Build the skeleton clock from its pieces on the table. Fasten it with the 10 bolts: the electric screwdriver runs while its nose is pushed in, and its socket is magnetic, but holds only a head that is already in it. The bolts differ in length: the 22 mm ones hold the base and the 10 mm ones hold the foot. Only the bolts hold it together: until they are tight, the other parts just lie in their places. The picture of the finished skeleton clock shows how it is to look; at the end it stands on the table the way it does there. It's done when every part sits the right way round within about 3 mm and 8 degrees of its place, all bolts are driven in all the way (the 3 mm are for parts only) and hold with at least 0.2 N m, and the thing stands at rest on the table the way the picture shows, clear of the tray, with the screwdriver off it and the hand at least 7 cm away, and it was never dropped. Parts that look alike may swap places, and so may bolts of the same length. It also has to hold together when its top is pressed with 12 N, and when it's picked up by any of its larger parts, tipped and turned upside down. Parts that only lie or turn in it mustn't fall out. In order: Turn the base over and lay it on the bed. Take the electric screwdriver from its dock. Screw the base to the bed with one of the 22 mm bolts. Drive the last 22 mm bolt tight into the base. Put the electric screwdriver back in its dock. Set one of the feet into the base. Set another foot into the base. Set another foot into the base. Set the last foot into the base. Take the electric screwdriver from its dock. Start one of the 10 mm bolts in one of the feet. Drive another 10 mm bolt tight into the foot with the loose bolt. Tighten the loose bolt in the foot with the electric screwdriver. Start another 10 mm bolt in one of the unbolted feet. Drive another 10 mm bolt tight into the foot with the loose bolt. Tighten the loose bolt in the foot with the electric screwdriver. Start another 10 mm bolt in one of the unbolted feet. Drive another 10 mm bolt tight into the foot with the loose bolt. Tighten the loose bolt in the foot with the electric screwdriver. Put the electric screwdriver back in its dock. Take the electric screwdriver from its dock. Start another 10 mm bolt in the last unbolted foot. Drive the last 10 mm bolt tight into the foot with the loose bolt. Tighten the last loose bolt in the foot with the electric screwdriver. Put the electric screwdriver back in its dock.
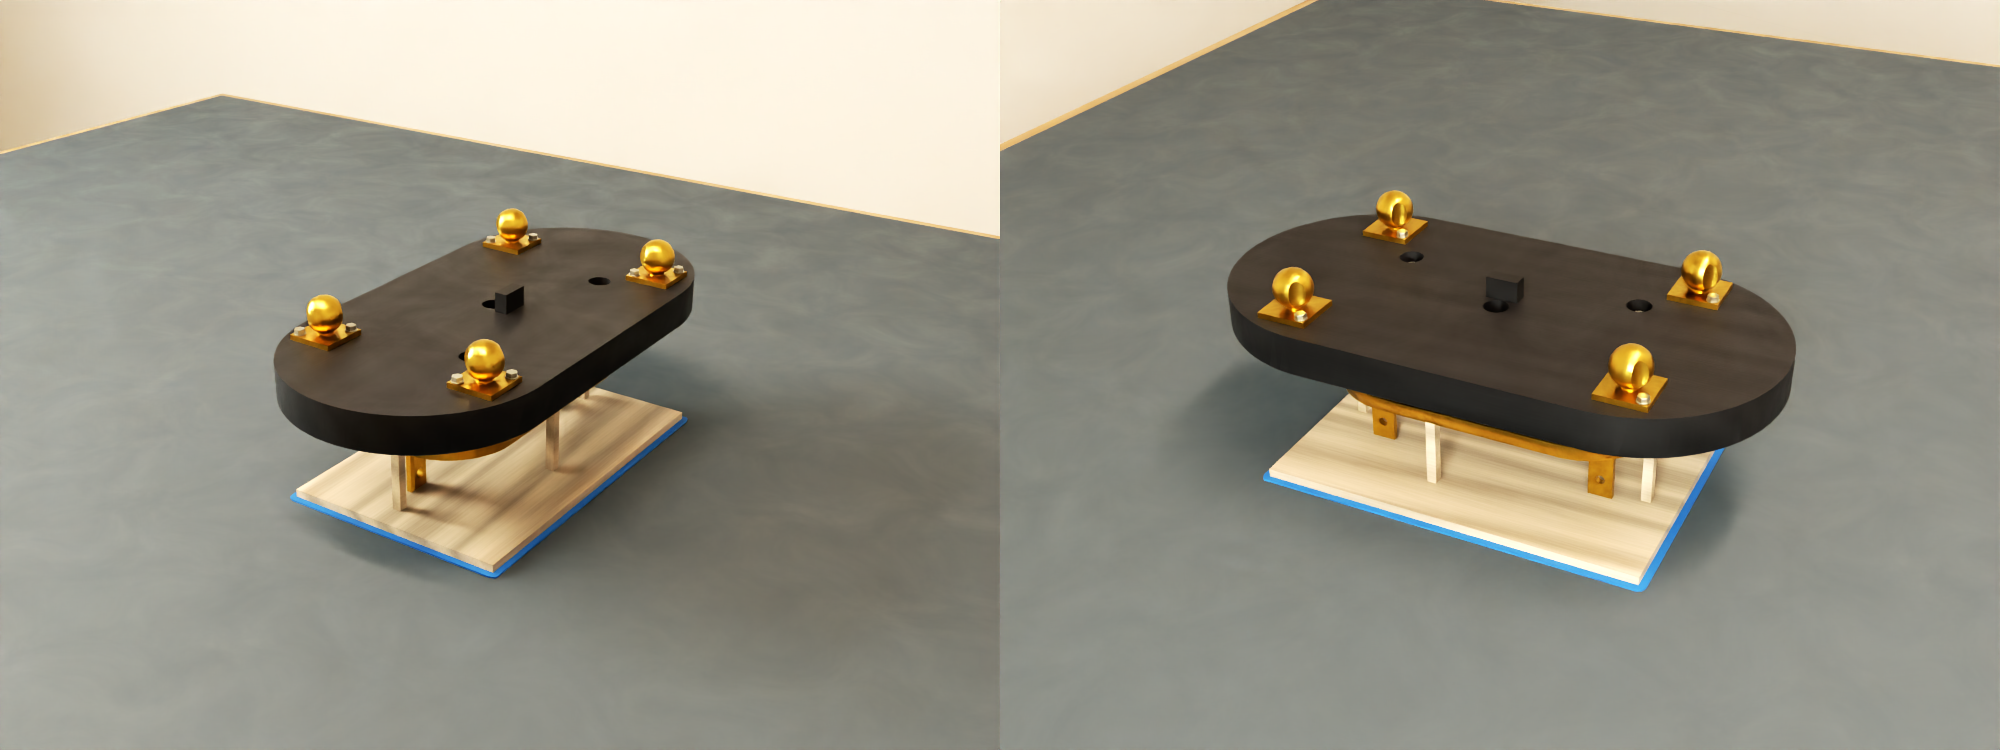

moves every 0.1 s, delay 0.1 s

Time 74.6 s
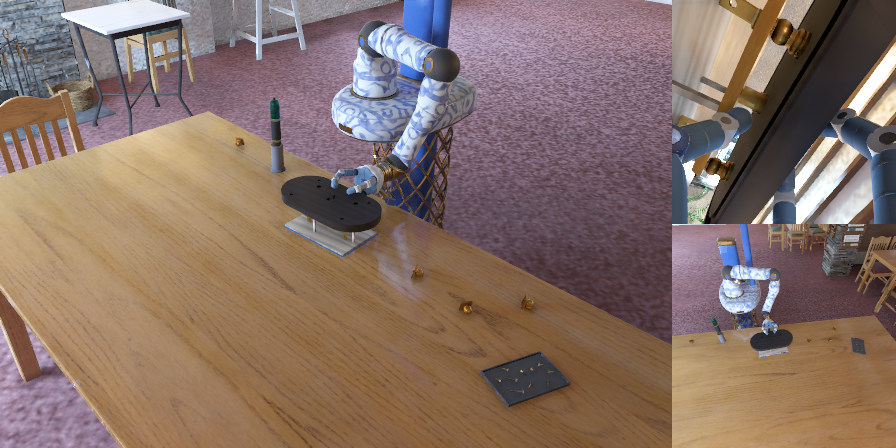C533 R510705614436499423500400502048t500465646i526515646m474515647e575636652

Rt500503500
Rt500504500
hold
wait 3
R501501502
R504501505
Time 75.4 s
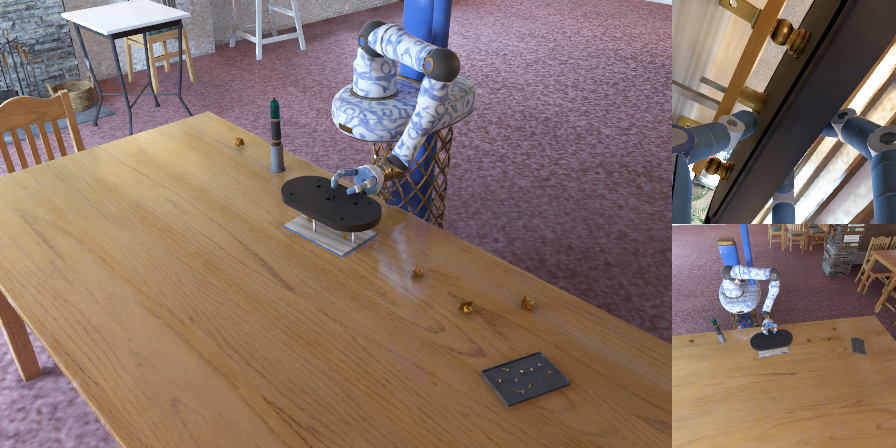C533 R510705614436499423500400502046t500469646i526515646m473515647e575636652

R507500508
R510499511
R512499514
R513500515
R511501513
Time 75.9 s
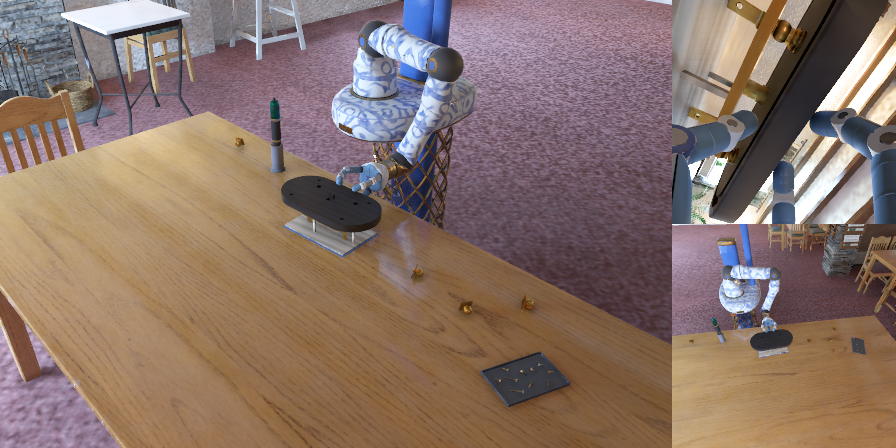C533 R515706619436499423500400502046t500469646i526515646m473515647e578636654

R509500510
R506499506
R502499503
R500500501
hold
